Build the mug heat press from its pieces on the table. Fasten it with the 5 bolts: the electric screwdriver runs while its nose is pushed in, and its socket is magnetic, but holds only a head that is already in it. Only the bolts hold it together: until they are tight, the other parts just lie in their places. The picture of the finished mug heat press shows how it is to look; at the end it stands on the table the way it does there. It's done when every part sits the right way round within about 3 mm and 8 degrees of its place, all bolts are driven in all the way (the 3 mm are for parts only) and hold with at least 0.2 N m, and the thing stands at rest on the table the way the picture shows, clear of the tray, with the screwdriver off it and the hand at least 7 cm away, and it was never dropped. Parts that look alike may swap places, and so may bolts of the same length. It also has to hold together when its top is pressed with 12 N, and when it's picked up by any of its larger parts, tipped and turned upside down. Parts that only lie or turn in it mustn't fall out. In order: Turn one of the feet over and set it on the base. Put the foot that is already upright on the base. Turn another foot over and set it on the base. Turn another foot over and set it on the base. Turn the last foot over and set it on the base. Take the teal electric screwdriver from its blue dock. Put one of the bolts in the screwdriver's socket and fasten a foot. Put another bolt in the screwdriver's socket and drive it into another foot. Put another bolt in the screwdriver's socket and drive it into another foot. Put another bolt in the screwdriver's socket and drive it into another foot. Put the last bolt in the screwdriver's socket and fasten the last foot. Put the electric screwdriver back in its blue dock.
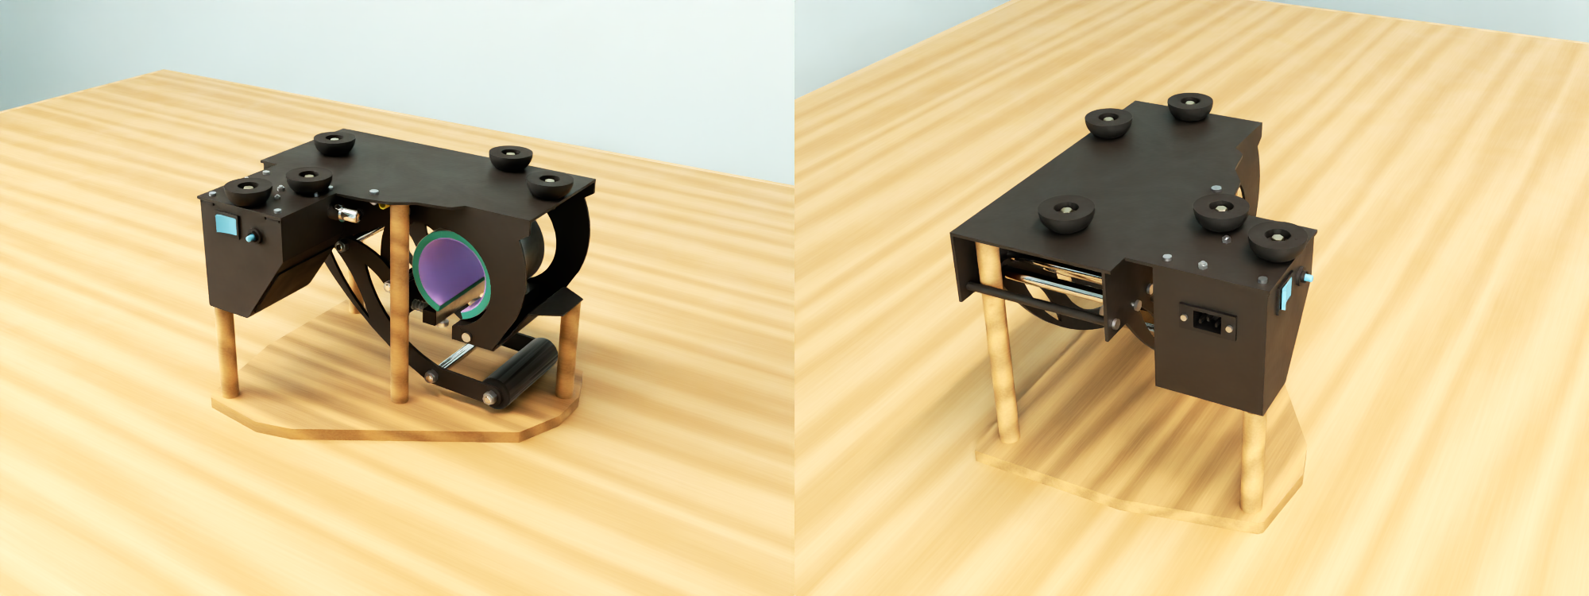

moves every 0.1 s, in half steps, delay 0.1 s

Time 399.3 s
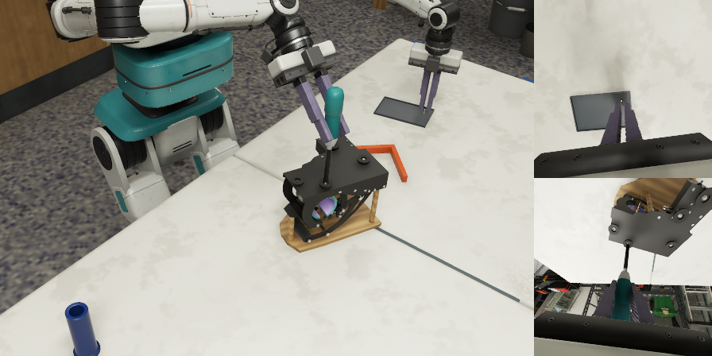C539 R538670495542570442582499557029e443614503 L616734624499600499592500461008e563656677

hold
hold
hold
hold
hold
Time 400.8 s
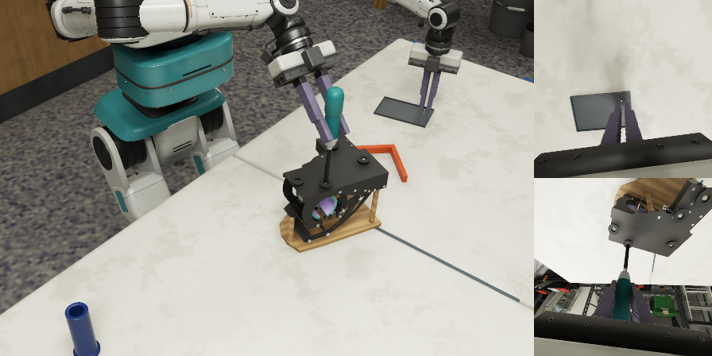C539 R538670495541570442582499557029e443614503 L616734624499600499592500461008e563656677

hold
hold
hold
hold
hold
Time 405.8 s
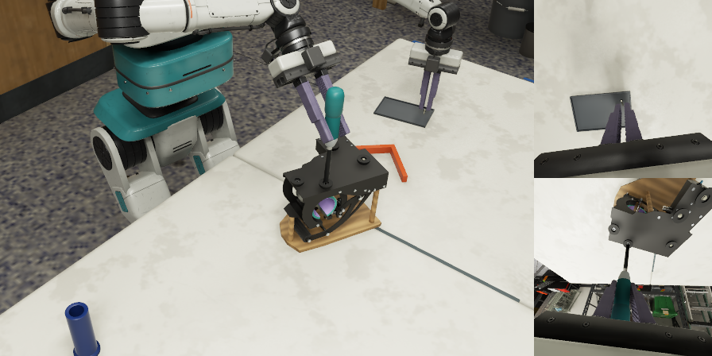C539 R538670495541570442582499557029e443614503 L616734624499600499592500461008e563656677

hold
hold
hold
hold
hold
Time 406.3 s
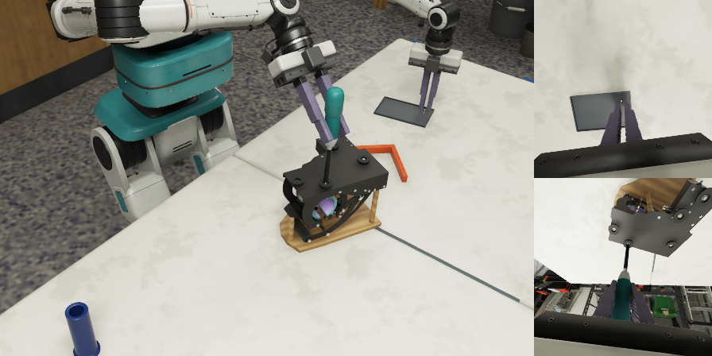C539 R538670495541570442582499557029e443614503 L616734624499600499592500461008e563656677

hold
hold
hold
hold
hold
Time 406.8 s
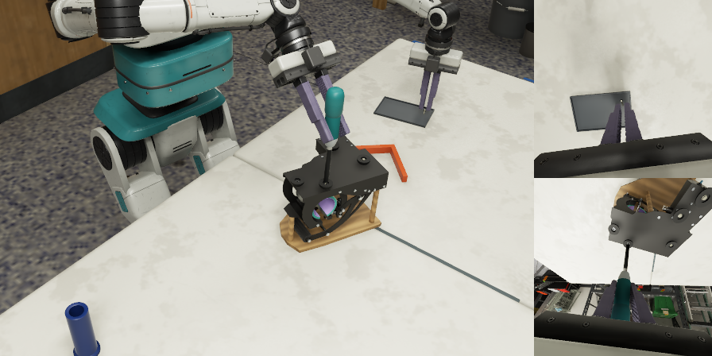C539 R538670495541570442582499557029e443614503 L616734624499600499592500461008e563656677

hold
hold
hold
hold
hold
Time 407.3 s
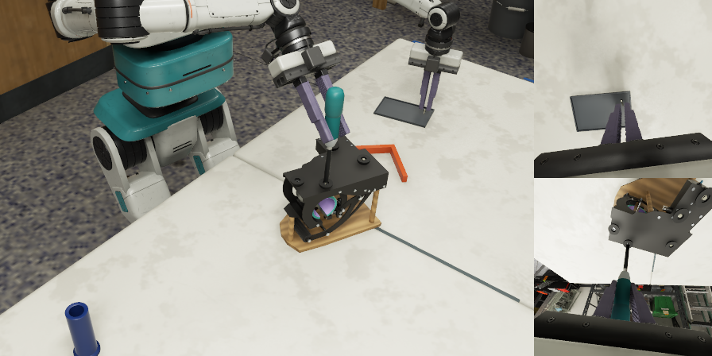C539 R538670495541570442582499557029e443614503 L616734624499600499592500461008e563656677

hold
hold
hold
hold
hold
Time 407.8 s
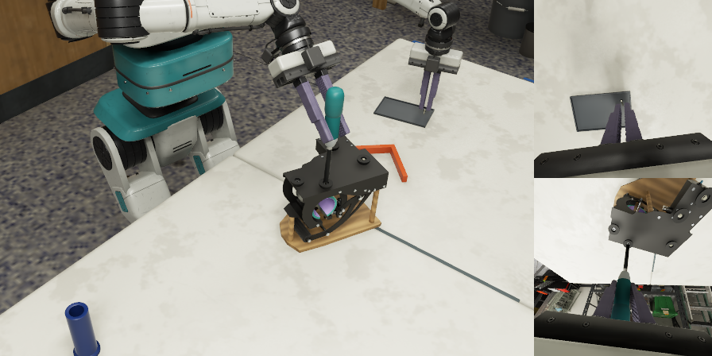C539 R538670495542570442582499557029e443614503 L616734624499600499592500461008e563656677

hold
hold
R498518500
R498508500 L496500494500494504500
R498494498 L491496486498488506500
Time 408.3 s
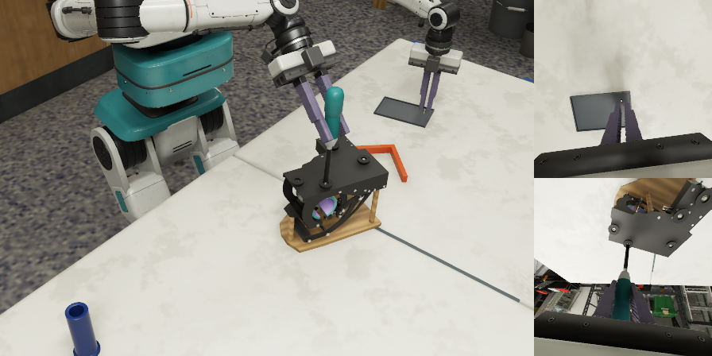C539 R538670495541570442582499557029e443613503 L616734624499600499592501462008e563656677

R500474498 L485490479496480510500
R500464498 L481486475495472514500
R500470498 L479486471493470514500
R500490498 L479488469493470514500
R500500496 L479488469495468516500
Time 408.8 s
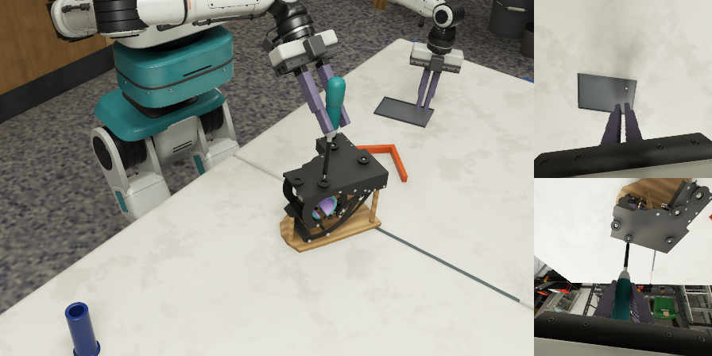C539 R537664494540572443582499557029e442611504 L612731617489599493598510483008e564658675

L477488469495468516500
L477488469493468516500
L479488469493468516500
L479488469493468516500
L479486469493468516500
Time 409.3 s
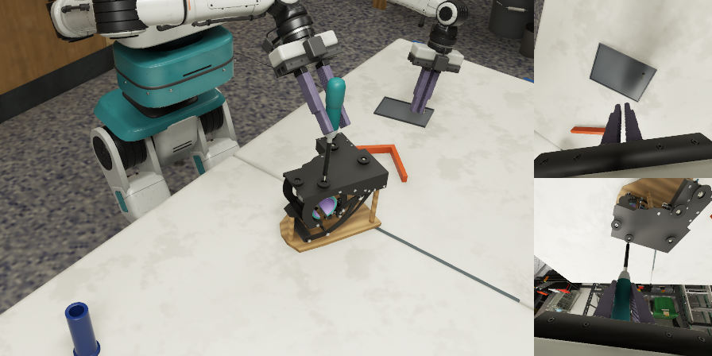C539 R537664494540572443582499557029e442611503 L606728609477596482596525513008e564659673

L479484469495470516500
L479486469495470516500
L481486469493468516500
L483486469493468516500
L481486469497470518500
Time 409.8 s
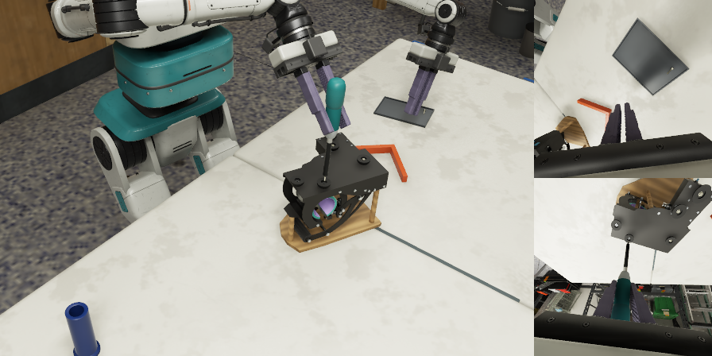C539 R538664494540571443582499557029e442611503 L600724601471590468583540538008e564660673

L479486469499474522500
L477486471501476526500
L479486471501474526500
L479484471501474526500
L479484471503476526500
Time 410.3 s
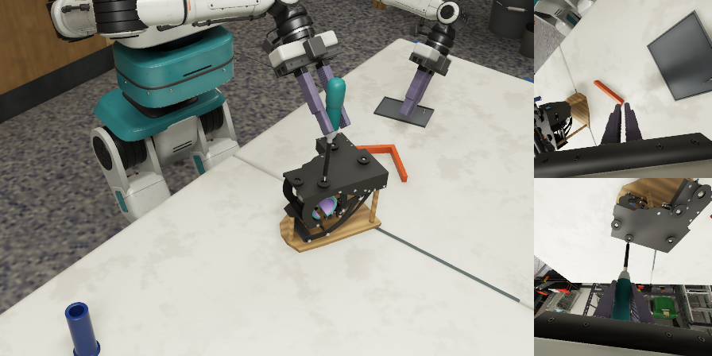C539 R538664494540571443582499557029e442611503 L594720593461583460560556557008e564662671

L479484471503476526500
L479486471501476526500
L481486471501476526500
L481486471501476526500
L479486469503476526500
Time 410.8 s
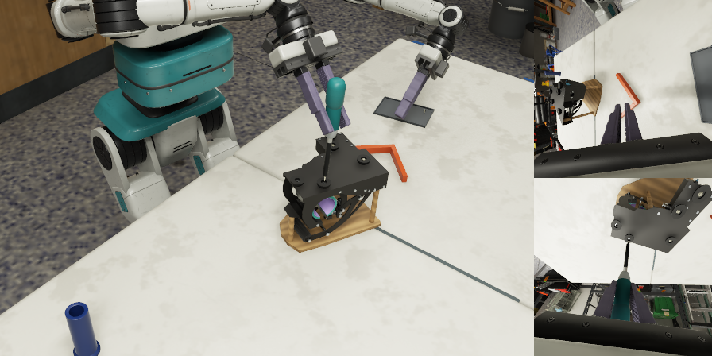C539 R538664494540571443582499557029e442611503 L588716585452573451529566569008e565665668

L477486469503476526500
L479484471501474526500e498498506
L483484471501474526500
L483484471503476526500
L481484469503478528500
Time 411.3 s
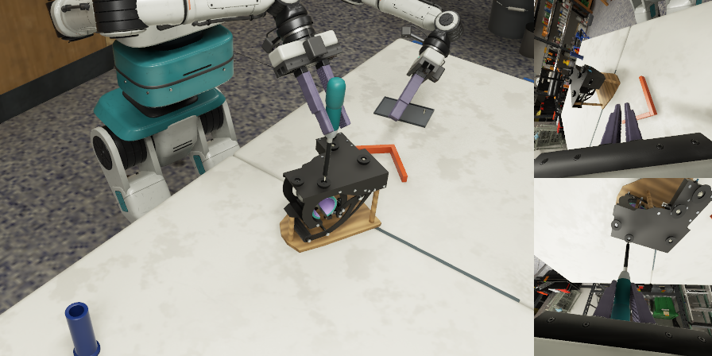C539 R537664494540571443582499557029e442611503 L582712576448562441495567574008e564666668

L481482471503482530500
L479482473505486532500
L479484473508488534500
L479484473508488534500
L481482473507488532500
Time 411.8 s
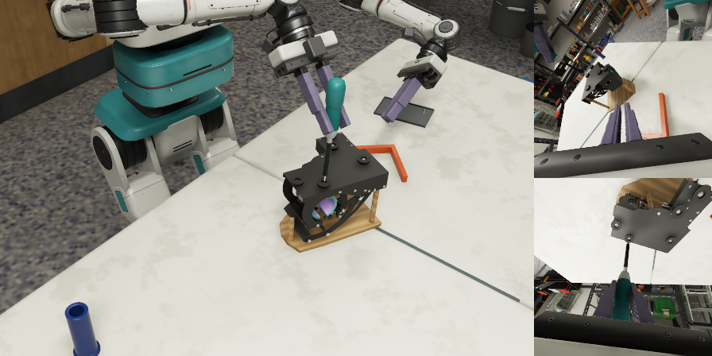C539 R537665494540571443582499557029e442611503 L576708569441549436465556575008e564669665

L481482473507488532500
L481482473508488534500
L481482473510488534500
L481482473509488532500
L481482473507488532500
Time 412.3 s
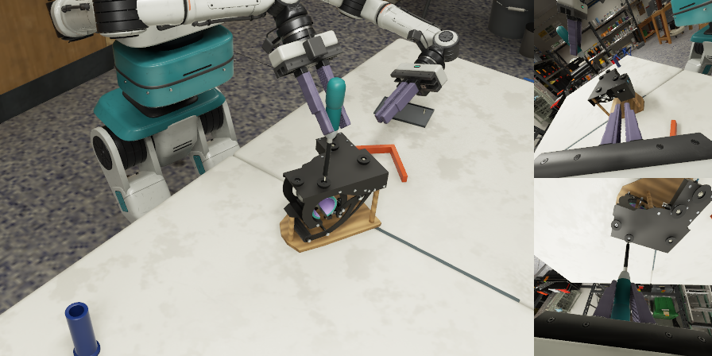C539 R538664494540571443582499557029e442611503 L571702561435535432442534574008e564672661

L481484473507486532500
L481482473507486532500
L483484473507488532500
L485486473505490530500e500508496
L487490477505492524500
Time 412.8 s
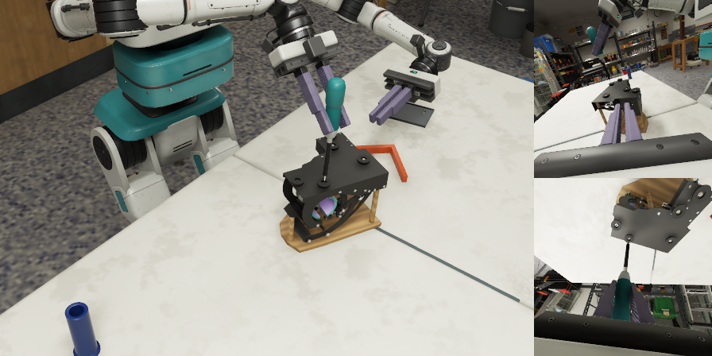C539 R537664494540571443582499557029e442611503 L566698553435521427427509567008e563675660

L493490484505492518500
L496494492
hold
hold
hold
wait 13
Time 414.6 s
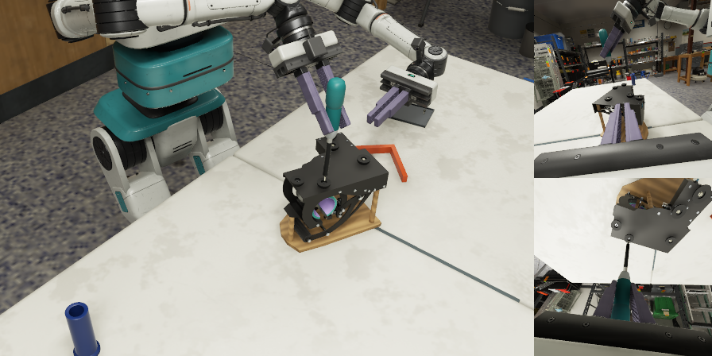C539 R538664494540571443582499557029e442611503 L564696550436516425423499564008e563676660

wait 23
R498502502
R498504504
R498506504
R500506504
R500506502
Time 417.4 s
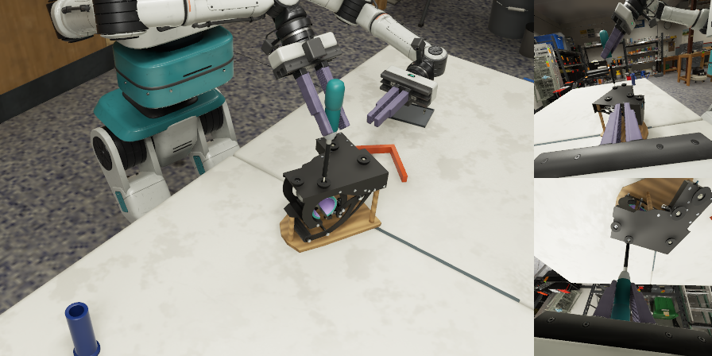C539 R537666495540571443582499557029e442612503 L564696550436516425423499564008e563676660

R500506500
R500504500
R500504500
hold
R498504502
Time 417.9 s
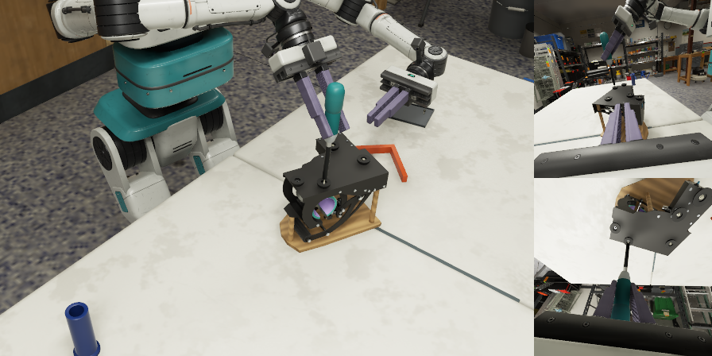C539 R537667495540572443582499557029e442612503 L564696550436516425423499564008e563676660

R500504500
R500504500
hold
hold
hold
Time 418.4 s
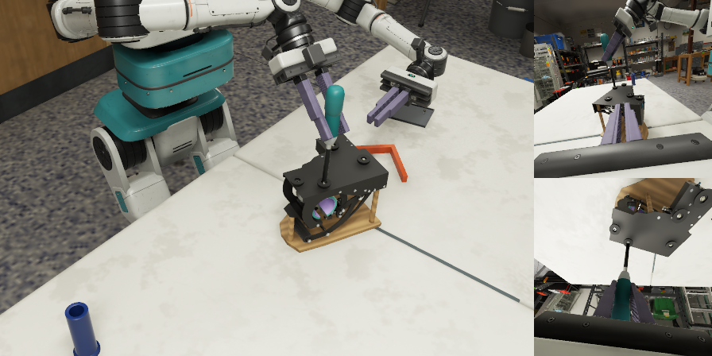C539 R537669495540571443582499557029e443613503 L564696550436516425423499564008e563676660

hold
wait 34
R502498498
R504498492
hold
R500500496
